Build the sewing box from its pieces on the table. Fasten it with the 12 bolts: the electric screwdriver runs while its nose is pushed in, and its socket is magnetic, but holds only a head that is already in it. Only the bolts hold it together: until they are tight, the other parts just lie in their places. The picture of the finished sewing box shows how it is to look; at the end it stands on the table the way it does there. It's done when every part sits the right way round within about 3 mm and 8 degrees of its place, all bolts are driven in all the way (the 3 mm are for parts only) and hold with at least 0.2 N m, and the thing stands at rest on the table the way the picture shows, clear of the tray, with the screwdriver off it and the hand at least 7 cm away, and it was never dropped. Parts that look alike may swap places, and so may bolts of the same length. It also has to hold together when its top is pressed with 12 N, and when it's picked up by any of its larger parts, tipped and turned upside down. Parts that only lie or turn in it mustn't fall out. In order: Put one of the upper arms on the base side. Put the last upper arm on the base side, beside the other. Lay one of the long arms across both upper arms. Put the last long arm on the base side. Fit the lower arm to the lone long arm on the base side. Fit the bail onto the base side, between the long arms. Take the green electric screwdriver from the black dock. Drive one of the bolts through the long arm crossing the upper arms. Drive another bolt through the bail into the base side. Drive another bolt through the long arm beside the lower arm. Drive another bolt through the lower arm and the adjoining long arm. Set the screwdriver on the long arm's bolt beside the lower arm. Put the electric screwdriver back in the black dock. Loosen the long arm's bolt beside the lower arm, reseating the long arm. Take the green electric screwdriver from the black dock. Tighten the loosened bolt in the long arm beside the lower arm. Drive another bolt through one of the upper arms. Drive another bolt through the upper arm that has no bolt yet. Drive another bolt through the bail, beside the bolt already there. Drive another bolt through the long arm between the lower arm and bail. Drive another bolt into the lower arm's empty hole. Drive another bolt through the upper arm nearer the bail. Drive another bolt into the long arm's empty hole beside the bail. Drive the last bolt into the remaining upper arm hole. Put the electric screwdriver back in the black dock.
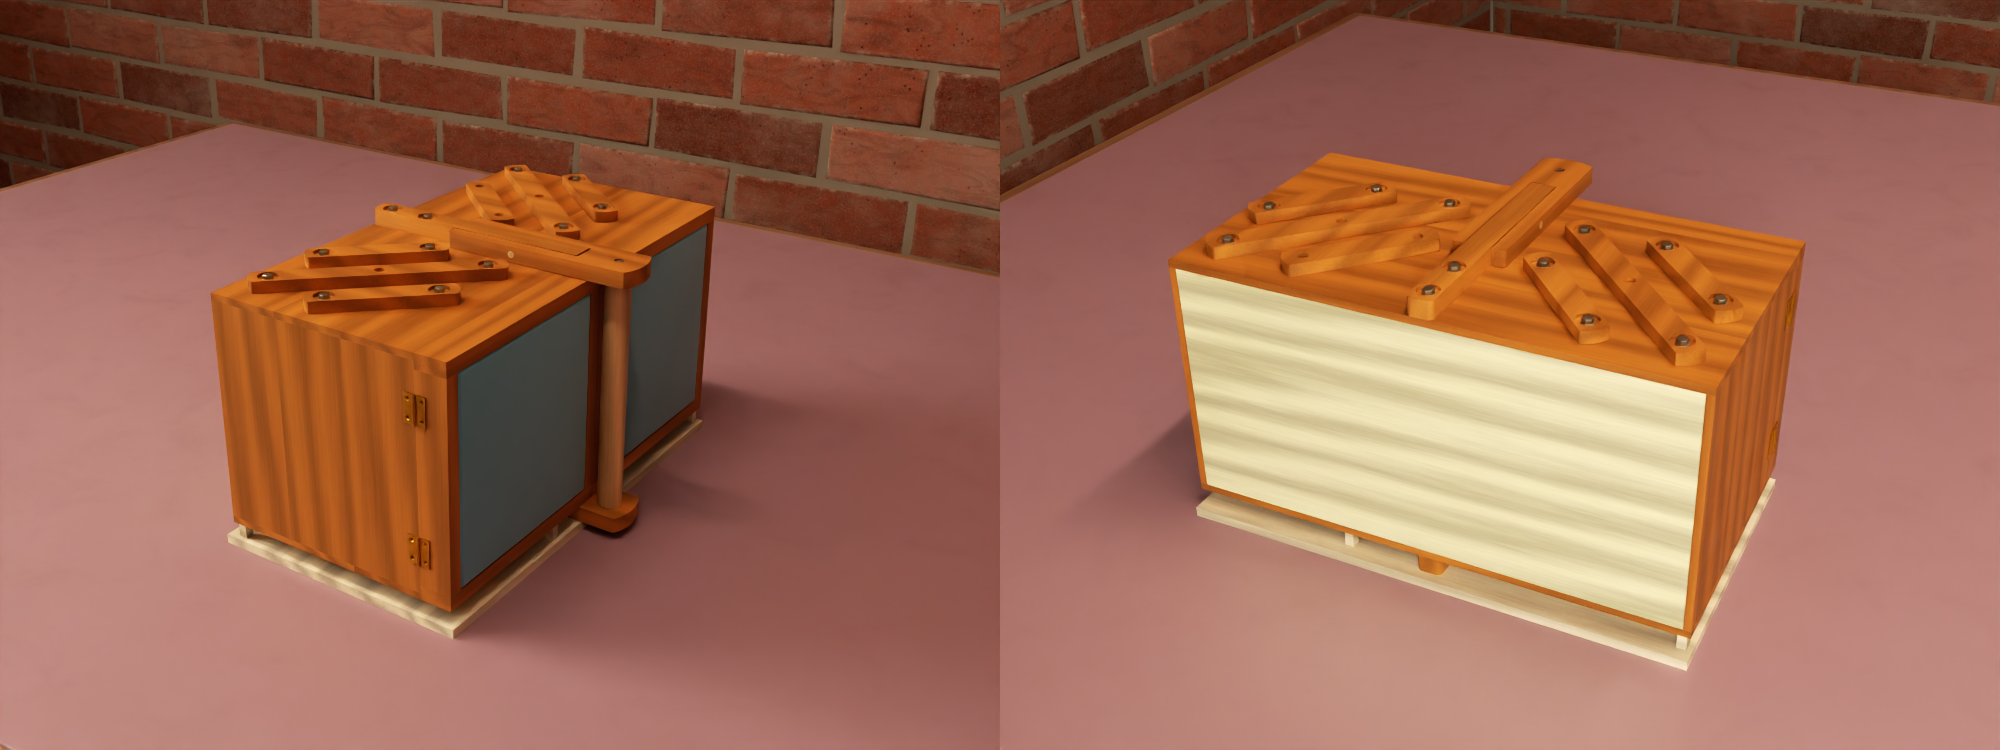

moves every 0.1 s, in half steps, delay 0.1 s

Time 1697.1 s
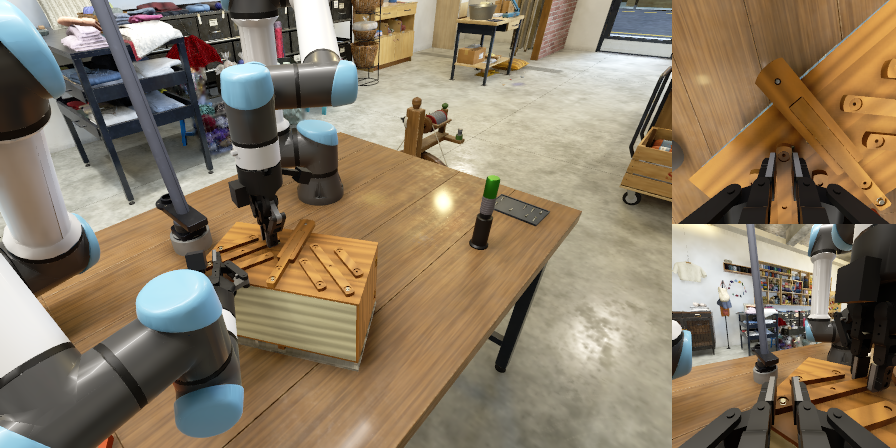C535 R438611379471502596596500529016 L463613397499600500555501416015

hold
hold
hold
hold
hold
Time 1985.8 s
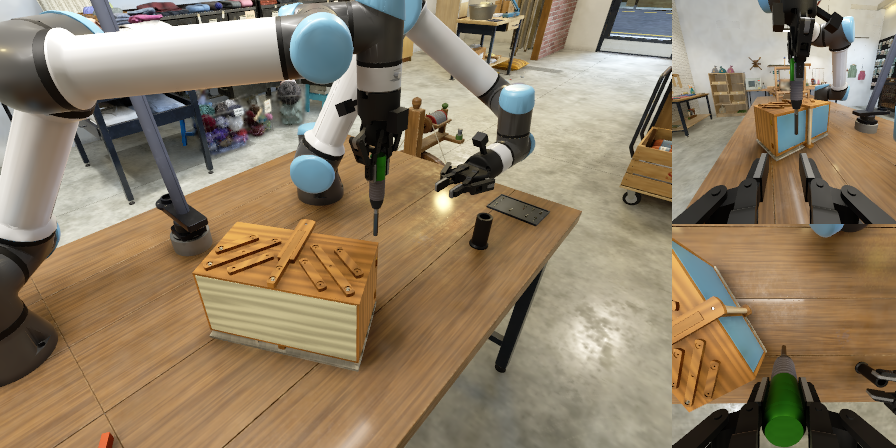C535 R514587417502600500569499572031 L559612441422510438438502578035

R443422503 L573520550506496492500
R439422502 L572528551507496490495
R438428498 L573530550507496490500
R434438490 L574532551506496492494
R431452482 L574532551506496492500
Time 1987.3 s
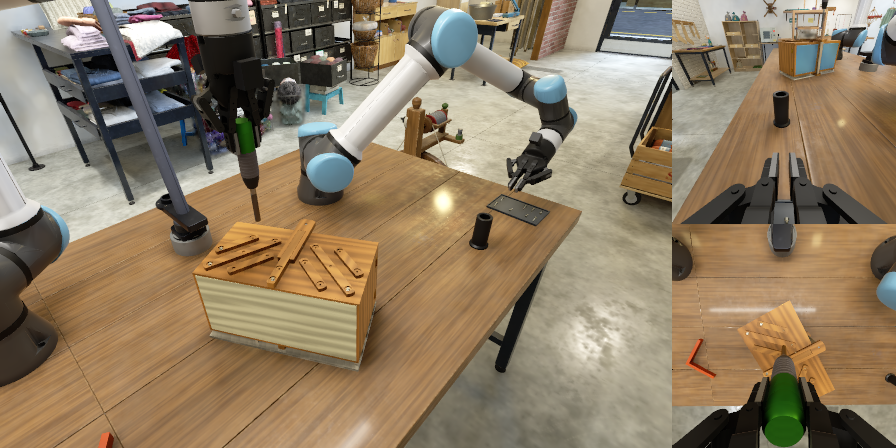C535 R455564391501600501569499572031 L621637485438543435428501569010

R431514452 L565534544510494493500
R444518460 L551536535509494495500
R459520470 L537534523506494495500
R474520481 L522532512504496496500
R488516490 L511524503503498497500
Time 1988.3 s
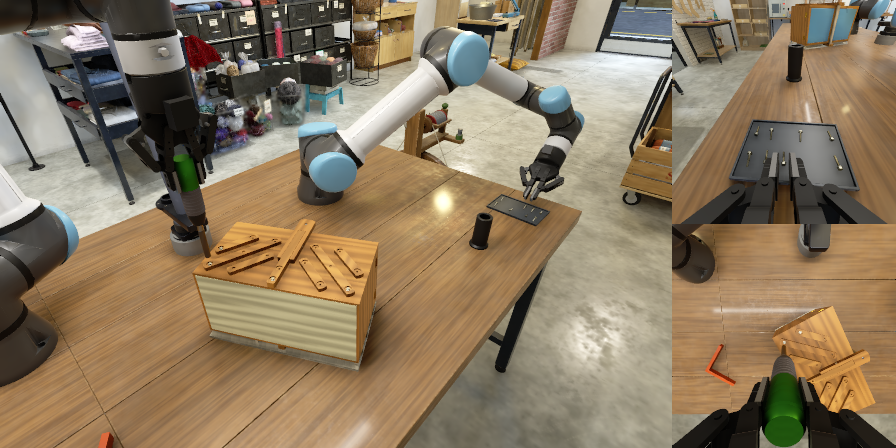C535 R439571379500600500569500572031 L637650494444552435424500565010

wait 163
R500500500
R499504501
R497508503
R497512506
R497514506
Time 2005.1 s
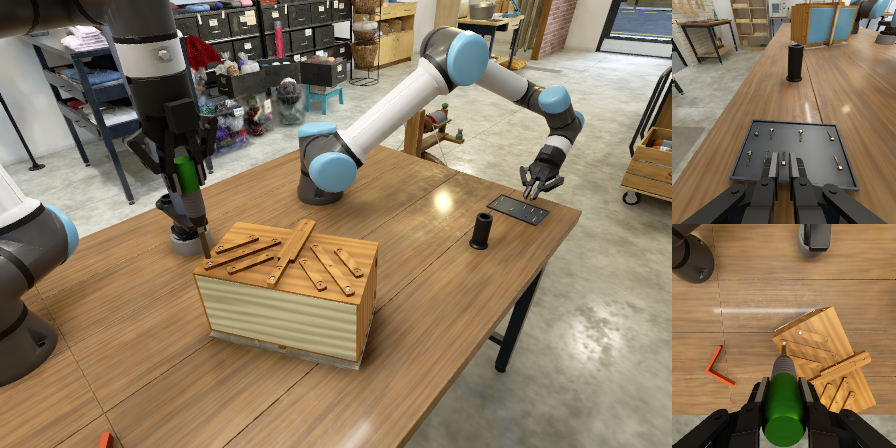C535 R439573379500600500569500572031 L637650494444552435424500565010

R497512503
R499510501
R500506500
R500504500
R500504500
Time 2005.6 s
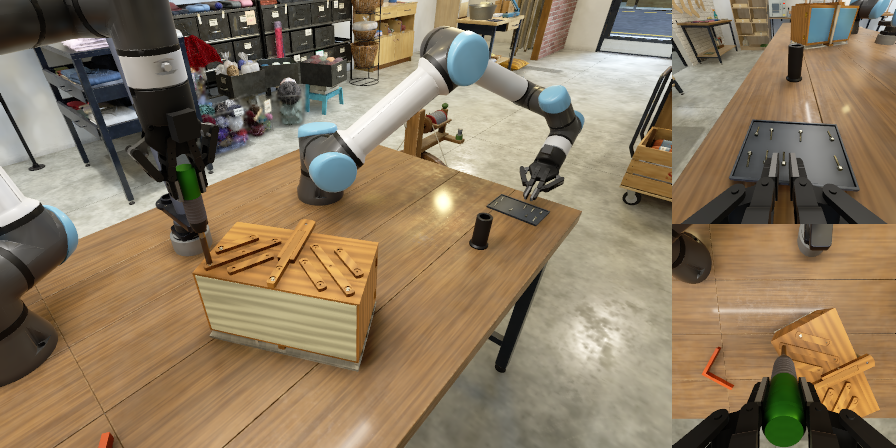C535 R438576380500600500569500572031 L637650494444552435424500565010

R500504500
hold
R500502500
R500502500
hold
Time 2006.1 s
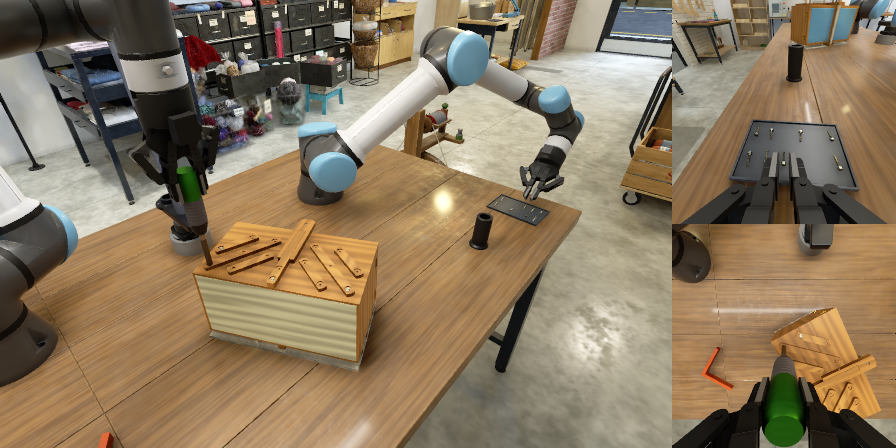C535 R438577380500600500569500572031 L637650494444552435424500565010

R500504500
hold
hold
R500504500
R500506500
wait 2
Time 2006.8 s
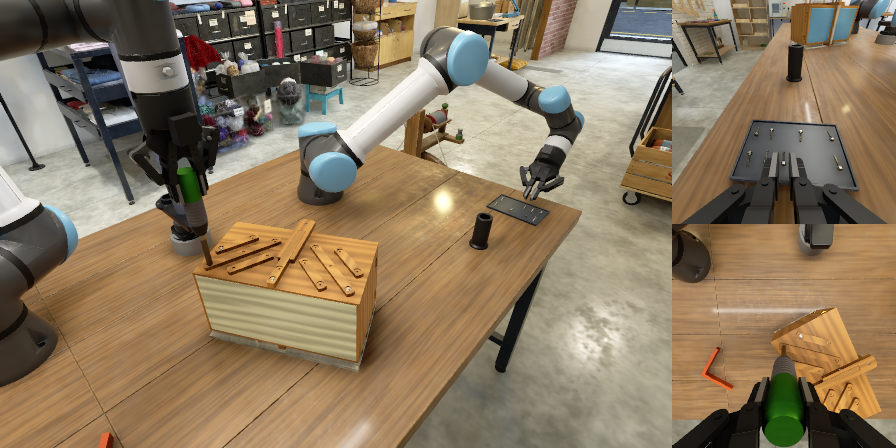C535 R438577380500600500569500572031 L637650494444552435424500565010

R500506500
hold
hold
hold
R500506500
hold
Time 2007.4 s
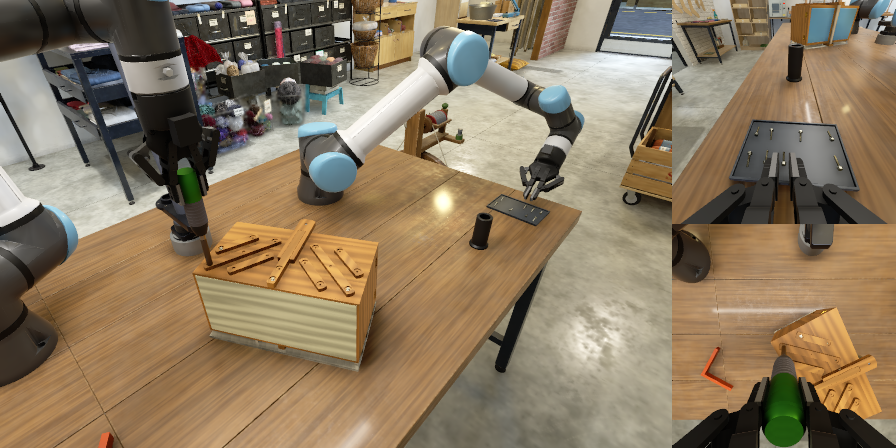C535 R438577380500600500569500572031 L637650494444552435424500565010

R500506500
hold
R500508500
hold
hold
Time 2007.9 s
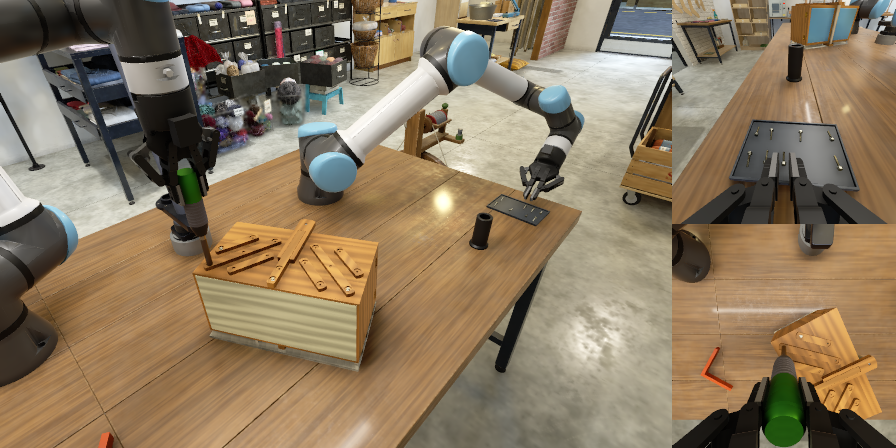C535 R438578380500600500569500572031 L637650494444552435424500565010

hold
hold
hold
hold
hold
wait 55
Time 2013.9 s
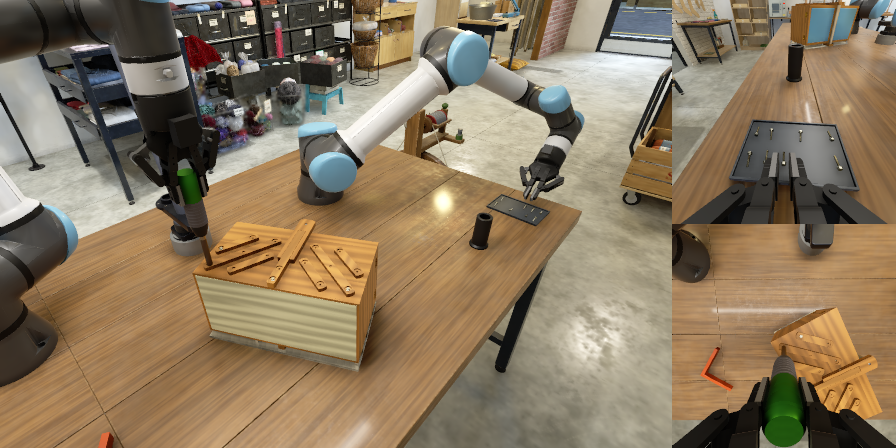C535 R438578380500600500569500572031 L637650494444552435424500565010

hold
hold
hold
hold
hold
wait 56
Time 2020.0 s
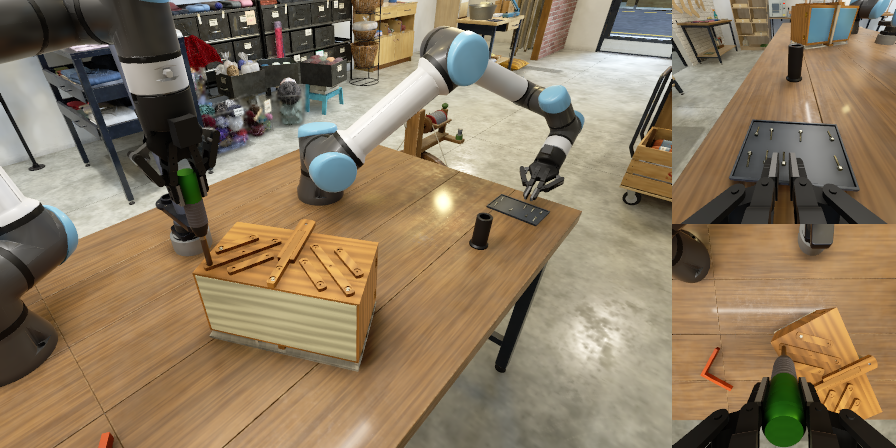C535 R438578380500600500569500572031 L637650494444552435424500565010

hold
hold
hold
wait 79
L497502497
L496506496
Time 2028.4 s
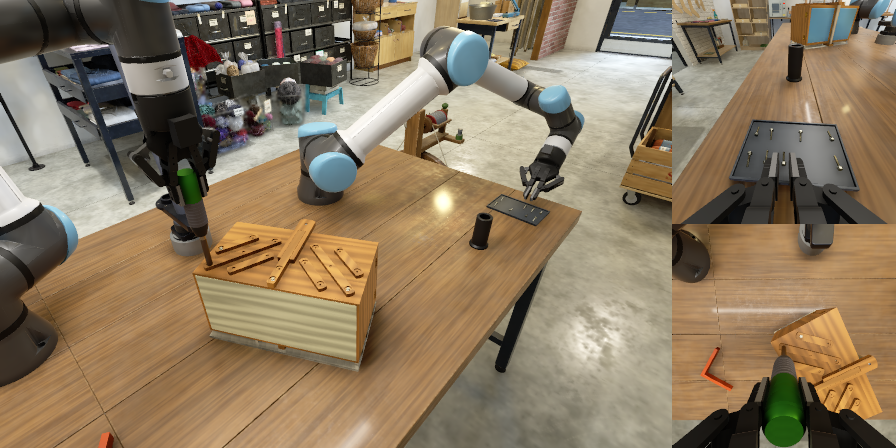C535 R438578380501600500569500572031 L637650494444552435424500565010

L493508493
L490512490
L493512490500502500500
L495512494
L496510496
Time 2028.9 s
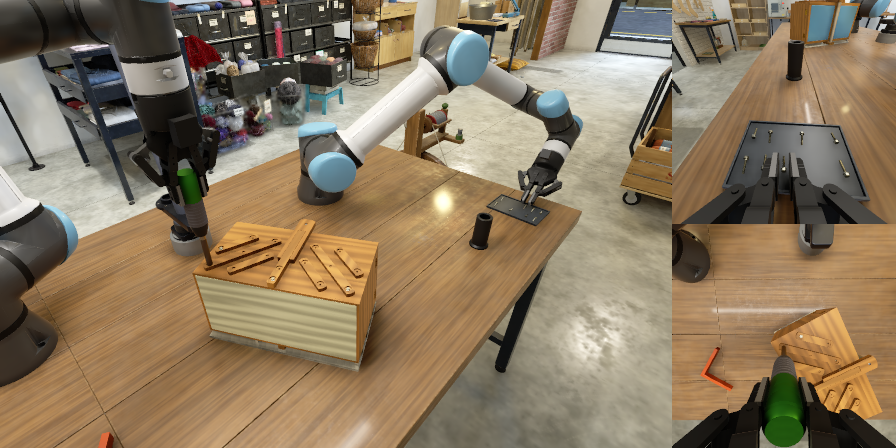C535 R438578380500600500569500572031 L635653492444552436425500566010

L499508496
hold
L500502500
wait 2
L500502500500500500495
L500502500500500500495
